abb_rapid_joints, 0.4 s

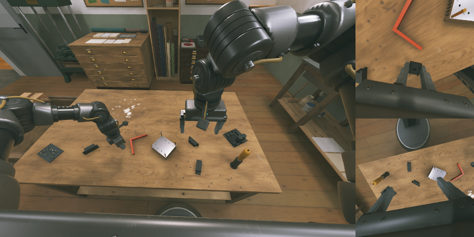R joints 114 12 -86 124 -83 25 -155, 381 -66 462, 1 0 -100, 0 100 0, 110. L joints 83 46 -116 97 -60 -8 -83, 480 362 141, 0 0 -100, -68 -73 0, 28. Torso joints 870. Base. Camera 128 3 803, 66 2 -75, 3 -100 0
T_ROB_R: MoveAbsJ [114.4,11.7,-86.0,124.2,-83.3,24.7,-155.2], vmax, fine, tool0;
T_ROB_R: g_MoveTo 110.0;
T_ROB_L: MoveAbsJ [83.3,45.8,-116.5,97.0,-59.6,-8.3,-82.9], vmax, fine, tool0;
T_ROB_L: g_MoveTo 27.9;
Set_torso [869.7];
Set_base [0.0,0.0,0.0];

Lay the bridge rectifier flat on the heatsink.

T_ROB_R: MoveAbsJ [114.4,11.8,-85.9,124.3,-83.3,24.7,-155.2], vmax, fine, tool0;
T_ROB_L: MoveAbsJ [82.0,32.9,-112.8,91.3,-63.1,-7.6,-72.2], vmax, fine, tool0;
T_ROB_L: g_MoveTo 0.1;
